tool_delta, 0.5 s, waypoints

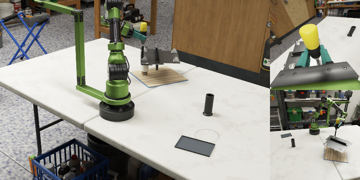R 63 596 1937, 91 41 -1, -1 -1 -100, 35. Camera 1618, 1 43 90, 100 -3 0

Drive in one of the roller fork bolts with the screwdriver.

R490500504500500500490
